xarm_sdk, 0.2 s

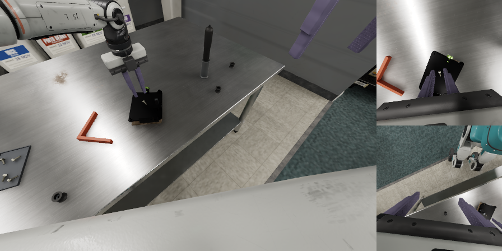R 377 -339 334, 0 0 -100, 0 100 0, 128. L 603 114 83, 0 -2 -100, 45 -89 2, 28. Camera 140 -12 478, 55 -9 -83, -17 -99 0
right.set_servo_cartesian([377.3, -339.4, 333.9, 180.0, -0.2, 179.8])
right.set_gripper_position(850)
left.set_servo_cartesian([603.2, 113.5, 83.1, 179.0, 0.3, 26.5])
left.set_gripper_position(183)

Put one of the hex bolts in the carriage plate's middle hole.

right.set_servo_cartesian([377.3, -339.4, 334.0, 180.0, -0.3, 179.7])
left.set_servo_cartesian([603.4, 114.7, 72.6, 180.0, 0.1, 27.7])
